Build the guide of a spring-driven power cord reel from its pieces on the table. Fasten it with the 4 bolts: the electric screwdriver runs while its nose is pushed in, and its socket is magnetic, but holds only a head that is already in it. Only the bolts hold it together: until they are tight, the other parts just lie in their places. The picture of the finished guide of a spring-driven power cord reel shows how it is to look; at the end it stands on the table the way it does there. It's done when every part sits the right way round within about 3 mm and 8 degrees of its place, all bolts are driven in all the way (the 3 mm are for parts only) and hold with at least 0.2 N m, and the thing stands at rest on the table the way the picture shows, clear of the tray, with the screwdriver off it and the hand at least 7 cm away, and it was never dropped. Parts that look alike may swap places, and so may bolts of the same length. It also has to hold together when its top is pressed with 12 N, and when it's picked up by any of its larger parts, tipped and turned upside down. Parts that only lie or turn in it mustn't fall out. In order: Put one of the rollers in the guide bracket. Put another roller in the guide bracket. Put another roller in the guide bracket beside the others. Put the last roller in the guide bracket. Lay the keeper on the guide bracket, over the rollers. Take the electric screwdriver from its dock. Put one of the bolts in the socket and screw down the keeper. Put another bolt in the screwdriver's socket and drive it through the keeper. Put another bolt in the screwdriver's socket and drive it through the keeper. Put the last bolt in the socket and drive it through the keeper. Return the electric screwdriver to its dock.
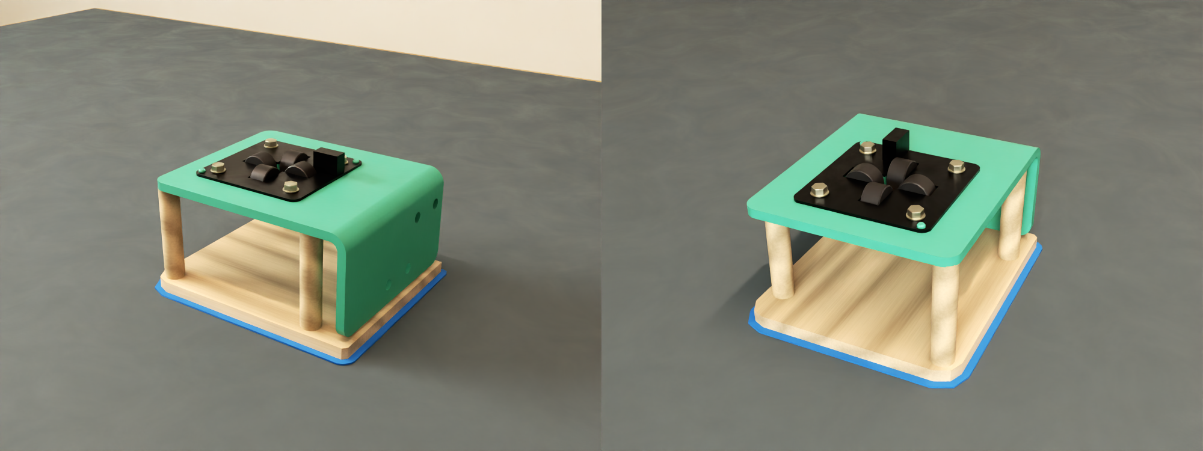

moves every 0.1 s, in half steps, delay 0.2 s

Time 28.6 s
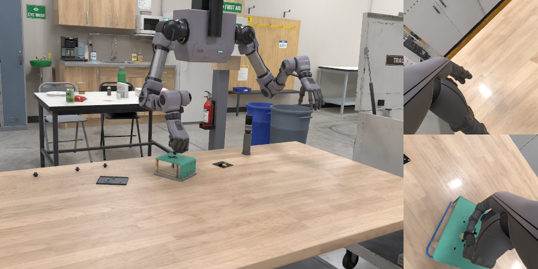C513 R479615660475596514573528438000t515535608i521554610m505544568r488541561l473538555e440574739 L630570742500600500464500593096t515512623i526395624m505394625r484394622l460398603e599562832

R502500499
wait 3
R498502501499502498500
R500506500
R500508500500502500500
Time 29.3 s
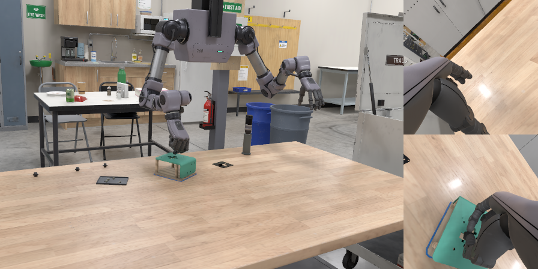C513 R479615660475596514573528438000t515535608i521554610m505544568r488541561l473538555e440574739 L630570742500600500464500593096t515512623i526395624m505394625r484394622l460398603e599562832

R501506502
R501504502
R500506500
R501506497499500498500
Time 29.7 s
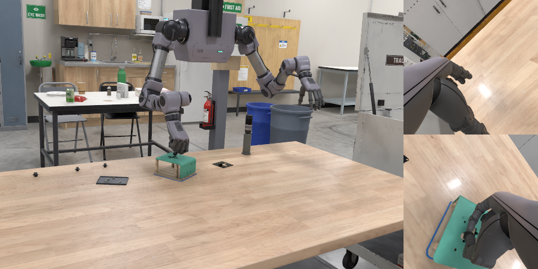C513 R479617660476596514573528437000t515535608i521554610m505544568r488541561l473538555e440574739 L630570742500600500464500593096t515512623i526395624m505394625r484394622l460398603e599562832

R503504496495500496500
R500502500493500490500
R497502504492500484500
R493504504489500479500t500502500
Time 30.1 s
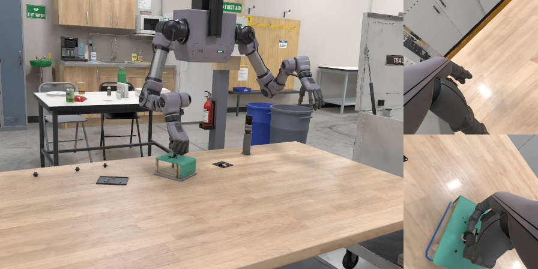C513 R480618659478597512573525437000t515535608i521554610m505544568r488541561l473538555e438574741 L630570742500600500464500593096t515512623i526395624m505394625r484394622l460398603e599562832

R493504504488500477500
R493504504488500477500t500503499
R495504503487500480500
R496506502493500486500
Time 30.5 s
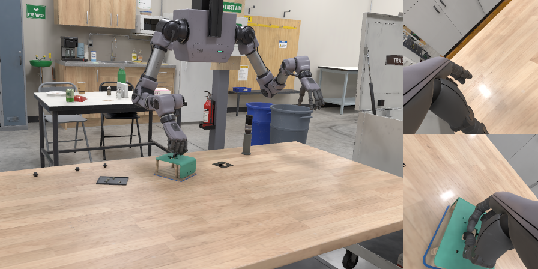C513 R479619660492600504576509436000t515535609i521554610m505544568r488541561l473538555e426571745 L630570742500600500464500593096t515512623i526395624m505394625r484394622l460398603e599562832

R498506501497500495500
R499506498
R500506500
R500504500
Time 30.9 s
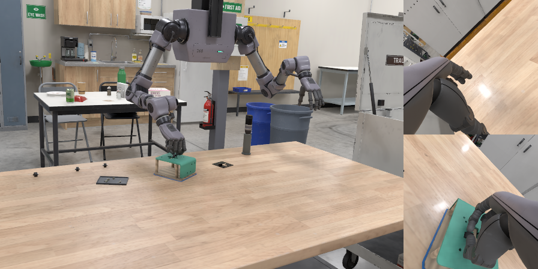C513 R479620660500600499576500435000t514535609i521554610m505544568r488541561l473538555e423570747 L630570742500600500464500593096t515512623i526395624m505394625r484394622l460398603e599562832

hold
hold
hold
hold
